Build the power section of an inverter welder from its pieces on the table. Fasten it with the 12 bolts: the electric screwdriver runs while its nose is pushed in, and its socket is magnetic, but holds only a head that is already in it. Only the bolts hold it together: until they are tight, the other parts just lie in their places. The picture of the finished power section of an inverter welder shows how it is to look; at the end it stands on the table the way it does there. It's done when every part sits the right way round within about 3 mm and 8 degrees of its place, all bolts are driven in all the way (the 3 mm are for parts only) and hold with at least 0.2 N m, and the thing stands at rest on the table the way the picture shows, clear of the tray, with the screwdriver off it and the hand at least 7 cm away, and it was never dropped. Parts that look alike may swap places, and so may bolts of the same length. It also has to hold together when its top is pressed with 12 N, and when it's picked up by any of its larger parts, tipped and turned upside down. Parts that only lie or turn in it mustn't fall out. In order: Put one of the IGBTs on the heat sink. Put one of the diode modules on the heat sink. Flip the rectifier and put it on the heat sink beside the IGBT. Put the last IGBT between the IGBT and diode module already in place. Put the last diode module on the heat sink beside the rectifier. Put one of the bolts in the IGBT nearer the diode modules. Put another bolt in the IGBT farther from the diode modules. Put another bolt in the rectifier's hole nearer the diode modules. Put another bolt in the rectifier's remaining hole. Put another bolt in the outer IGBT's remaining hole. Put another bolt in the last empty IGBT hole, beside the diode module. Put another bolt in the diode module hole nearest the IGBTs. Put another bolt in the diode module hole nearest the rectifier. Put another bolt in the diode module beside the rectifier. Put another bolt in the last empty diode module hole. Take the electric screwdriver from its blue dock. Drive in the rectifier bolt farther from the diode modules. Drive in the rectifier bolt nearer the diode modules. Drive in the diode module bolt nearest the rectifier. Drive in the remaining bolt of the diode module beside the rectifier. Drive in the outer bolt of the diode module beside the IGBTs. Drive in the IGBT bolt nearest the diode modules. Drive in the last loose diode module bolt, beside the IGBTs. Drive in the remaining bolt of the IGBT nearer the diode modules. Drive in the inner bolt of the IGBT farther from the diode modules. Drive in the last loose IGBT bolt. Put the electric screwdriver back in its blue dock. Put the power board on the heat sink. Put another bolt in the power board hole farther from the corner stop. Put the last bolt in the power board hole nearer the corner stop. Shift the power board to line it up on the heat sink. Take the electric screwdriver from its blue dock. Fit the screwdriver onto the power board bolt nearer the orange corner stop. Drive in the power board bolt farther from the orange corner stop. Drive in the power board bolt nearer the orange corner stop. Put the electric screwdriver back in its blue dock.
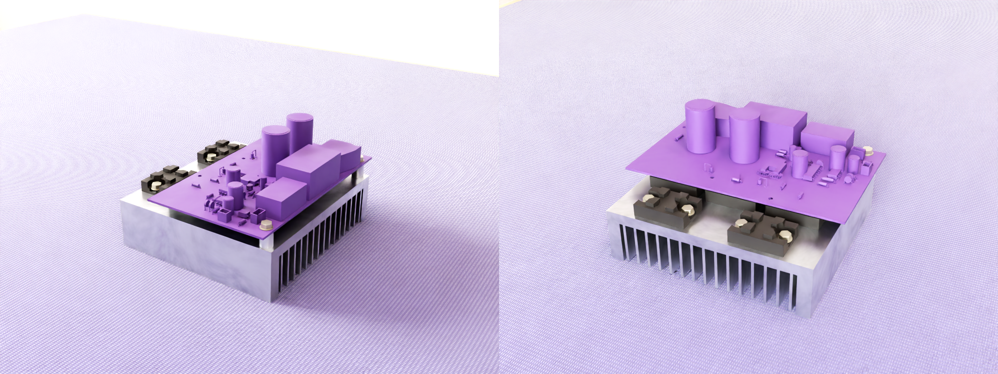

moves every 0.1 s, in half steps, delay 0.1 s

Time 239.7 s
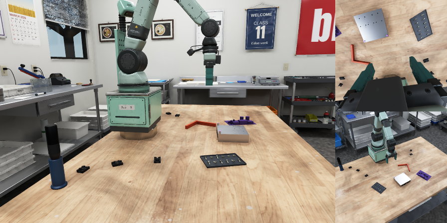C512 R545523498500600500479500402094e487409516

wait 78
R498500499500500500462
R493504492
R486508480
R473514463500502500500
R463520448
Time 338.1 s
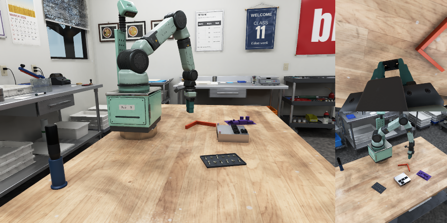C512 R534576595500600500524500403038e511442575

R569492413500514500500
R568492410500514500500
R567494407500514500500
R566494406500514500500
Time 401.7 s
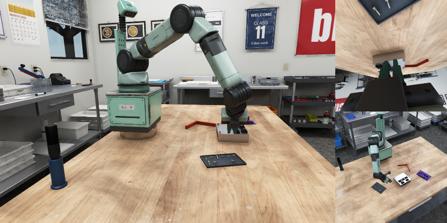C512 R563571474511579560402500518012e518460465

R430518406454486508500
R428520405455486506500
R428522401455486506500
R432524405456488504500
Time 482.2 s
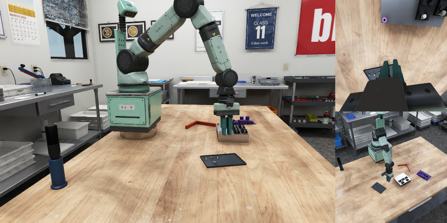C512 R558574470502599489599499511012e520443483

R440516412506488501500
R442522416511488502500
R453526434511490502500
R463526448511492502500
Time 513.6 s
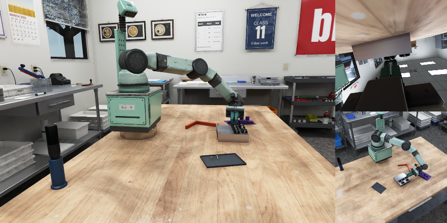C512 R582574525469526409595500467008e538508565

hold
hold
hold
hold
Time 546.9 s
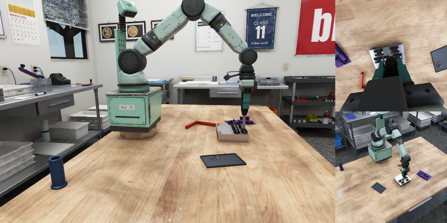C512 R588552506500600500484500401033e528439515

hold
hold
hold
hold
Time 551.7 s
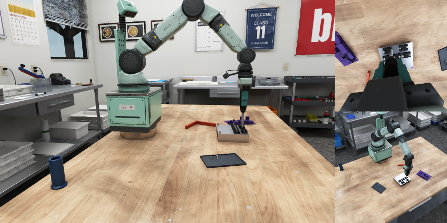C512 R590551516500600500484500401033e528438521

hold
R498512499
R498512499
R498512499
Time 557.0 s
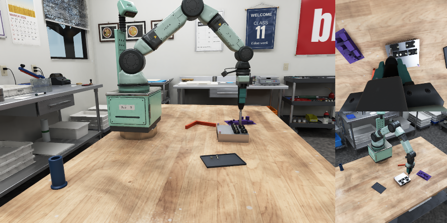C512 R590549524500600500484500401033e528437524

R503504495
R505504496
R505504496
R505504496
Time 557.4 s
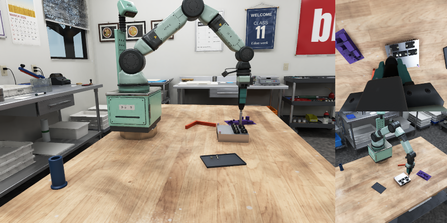C512 R590549523500600500484500401033e528438524

R502506497
R501510498
R498512499
R501512498
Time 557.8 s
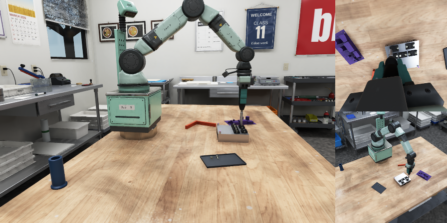C512 R591549523500600500484500401033e528438524

hold
hold
R498506499
hold
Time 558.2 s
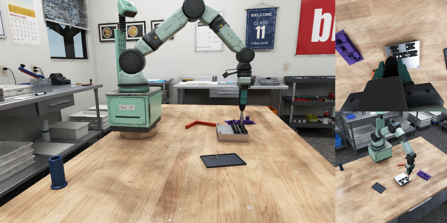C512 R591550523500600500484500401033e529439524

hold
hold
hold
R498508499
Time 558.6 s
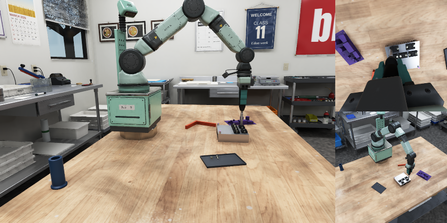C512 R591550523500600500484500401033e529438524

R498512499
hold
R498510499
R498512499
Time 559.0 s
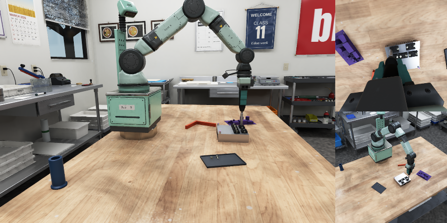C512 R591551523500600500484500401033e529439524

hold
hold
R498512499
hold
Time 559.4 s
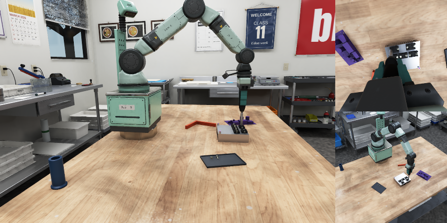C512 R591551523500600500484500401033e529439524

R498512499
R498514499
hold
hold
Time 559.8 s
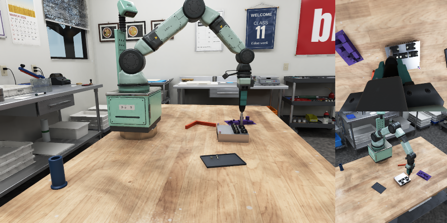C512 R591551523500600500484500401033e529439524

hold
hold
hold
R498512499
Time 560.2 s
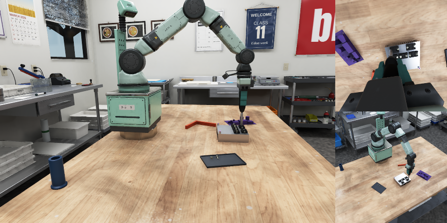C512 R591552523500600500484500401033e529439524

R498514499
hold
hold
hold
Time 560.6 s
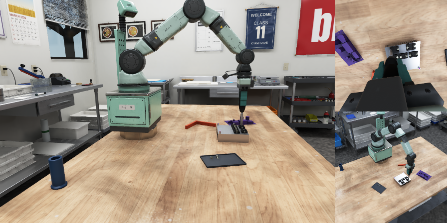C512 R591552523500600500484500401033e530439524

hold
hold
hold
hold
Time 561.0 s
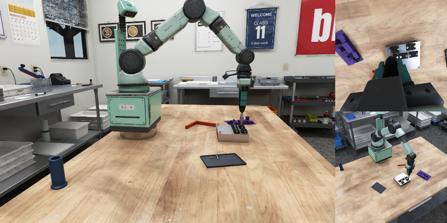C512 R591552523500600500484500401033e530439524

hold
hold
hold
hold
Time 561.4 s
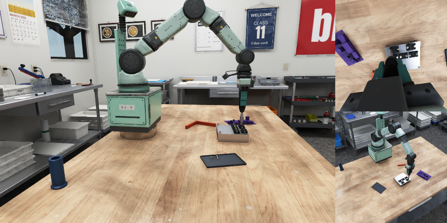C512 R591552523500600500484500401033e530439524

hold
hold
hold
hold
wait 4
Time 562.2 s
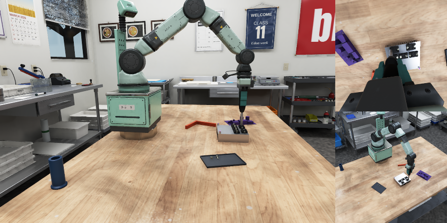C512 R591552523500600500484500401033e530439524

hold
hold
R498506499
R497498498
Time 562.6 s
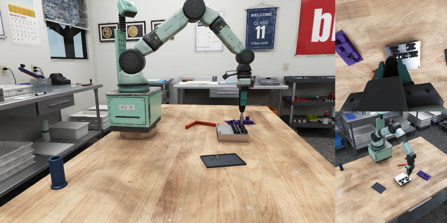C512 R591552523500600500484500401033e530439524

R497486498
R494480499
R485476503
R474480508
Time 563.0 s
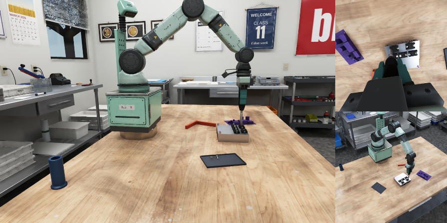C512 R590549523501600500484501401033e528438524

R466490510
R463500511
R473502507
R485504505
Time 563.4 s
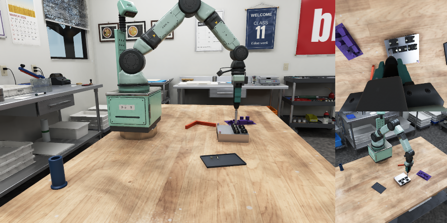C512 R583548525500600500484500401033e524433525

R495504501
R497506501
R500504500
R499506502
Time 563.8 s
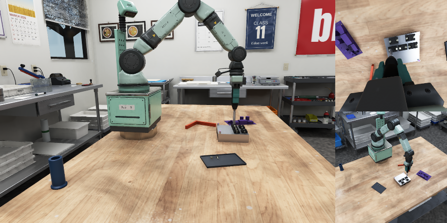C512 R582549525500600500484500401033e524433525

hold
R500506504
hold
R499506506
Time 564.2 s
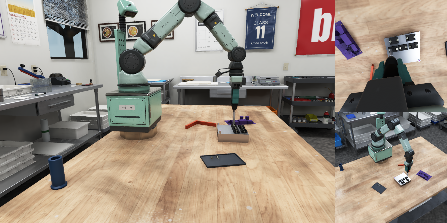C512 R582549526500600500484500401033e524433526

hold
R500506504
R502508501
R501512498
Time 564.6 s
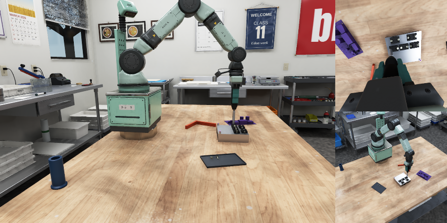C512 R582549527500600501484501401033e524433526

R499512497
R498512503
hold
hold
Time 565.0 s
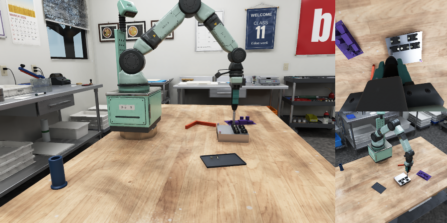C512 R582550527500600500484500401033e525434526

hold
hold
hold
hold
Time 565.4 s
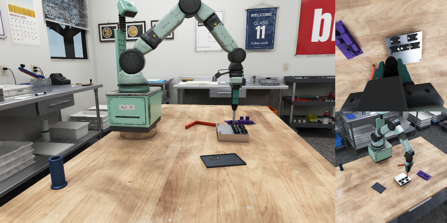C512 R582550527500600500484500401033e525434526

R498508499
R498510499
R498512499
hold
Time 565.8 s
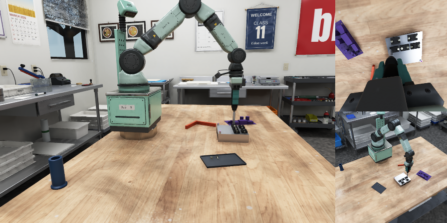C512 R582551527500600500484500401033e525434526

R498510499
R498512499
hold
R498512499
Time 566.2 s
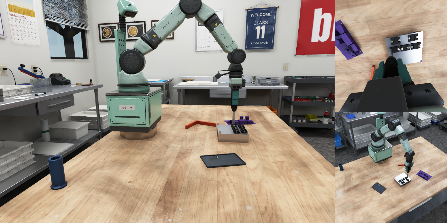C512 R582551527500600500484500401033e525434526

hold
R498512499
hold
R498512499
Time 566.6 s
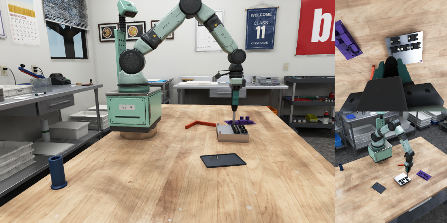C512 R582552527500600500484500401033e525434526

R498514499
hold
hold
hold
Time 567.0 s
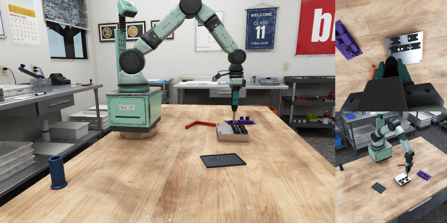C512 R582552527500600500484500401033e525435526

hold
hold
R498512499
hold
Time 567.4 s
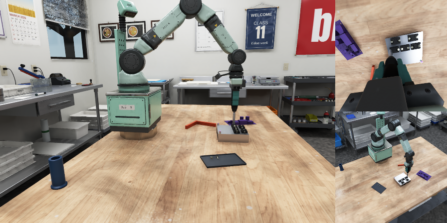C512 R582552527500600500484500401033e526435526

R498514499
hold
hold
R498512499
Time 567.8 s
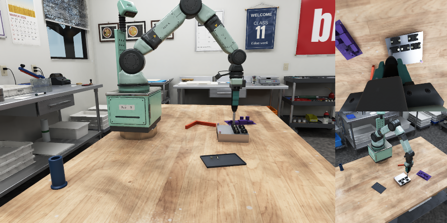C512 R582552527500600500484500401033e526435526

hold
hold
hold
hold
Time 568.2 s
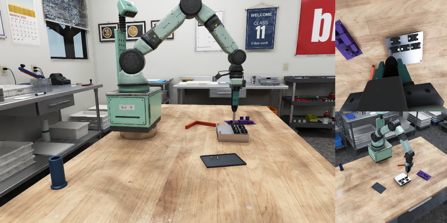C512 R582552527500600500484500401033e526435526

hold
hold
hold
hold
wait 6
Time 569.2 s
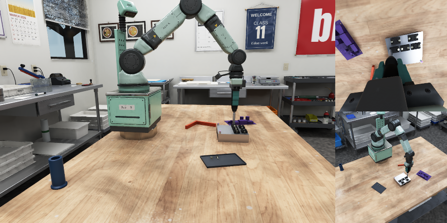C512 R582552527500600500484500401033e526435526

hold
hold
R498510499
R498504499
R498494496
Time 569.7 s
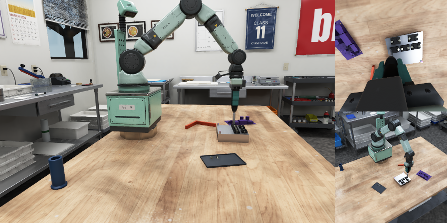C512 R582552527500600500484500401033e526435526

R499484495
R495478488
R494472474
R493480457
